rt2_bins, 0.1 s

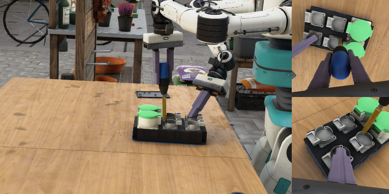R 349 116 827, 42 56 -71, 80 -60 0, 0. L 459 142 958, -7 -5 -100, 88 47 -8, 36. Base. Camera 337 1789 1363, 10 -96 -27, -99 -12 6

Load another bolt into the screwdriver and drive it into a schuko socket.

0 128 128 128 128 128 128 255 128 128 128 128 128 128 203 128 128 128
